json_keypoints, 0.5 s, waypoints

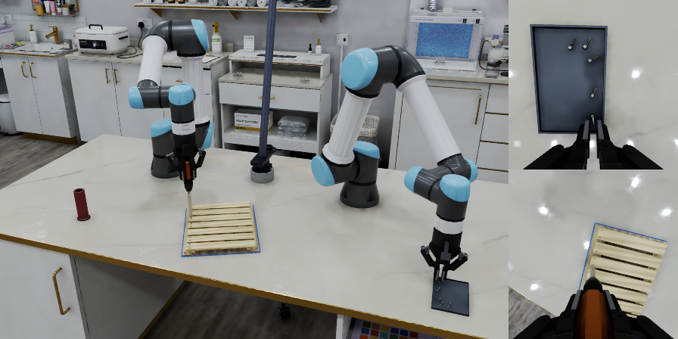R 447 -109 204, 1 2 -100, -62 78 1, 30. L 505 724 34, 0 -1 -100, 1 -100 1, 8. Camera 1807 642 905, -85 -32 -41, -34 94 -2
{"right": {"points": [445.1, -111.7, 324.0, 462.4, -129.2, 203.9, 431.3, -89.8, 204.2]}, "left": {"points": [504.7, 725.0, 153.9, 505.0, 710.3, 34.0, 504.8, 738.3, 33.8]}}

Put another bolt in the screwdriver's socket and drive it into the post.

{"right": {"points": [444.1, -111.5, 315.0, 458.6, -125.6, 195.0, 433.0, -93.2, 195.2]}, "left": {"points": [505.7, 728.5, 149.4, 506.0, 713.3, 29.5, 505.8, 742.3, 29.3]}}
